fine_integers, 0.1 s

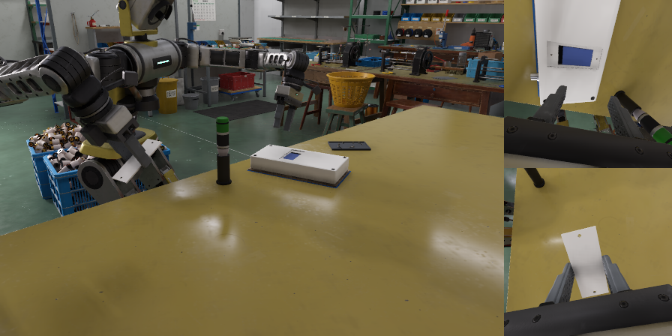R 334 -538 222, 26 45 -85, 92 -38 8, 44. L 493 61 145, -14 -33 -93, -25 -90 35, 66. Base. Camera 768 -1191 490, -27 89 -36, 96 29 0
33385,-53783,22196,-23266,-15902,-7098,4398,49337,6063,14491,27608,-3861,-1369,6601,0,0,0

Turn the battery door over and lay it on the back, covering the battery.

34068,-48479,23059,-21858,-16031,-8336,3398,46762,7157,17470,24875,-3807,-1947,6401,0,-5,-1
